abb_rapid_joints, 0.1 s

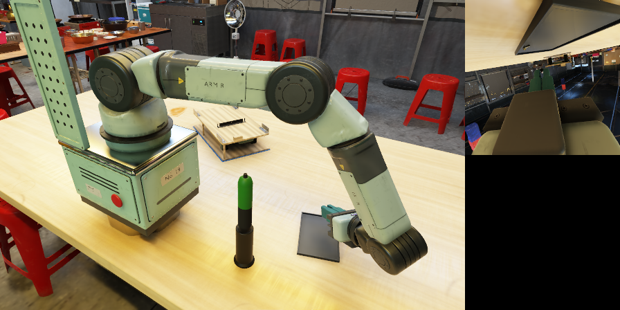R joints 81 80 -7 68 48 92 21, 191 -447 61, 61 68 -40, -74 67 1, 6. Camera -430 -567 579, 72 46 -51, 54 -84 -1
MoveAbsJ [80.8,80.4,-6.6,67.6,48.0,92.2,21.1], vmax, fine, tool0;
g_MoveTo 5.9;

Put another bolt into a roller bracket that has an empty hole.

MoveAbsJ [74.3,74.9,-8.6,72.5,46.2,91.3,21.4], vmax, fine, tool0;
g_MoveTo 0.0;
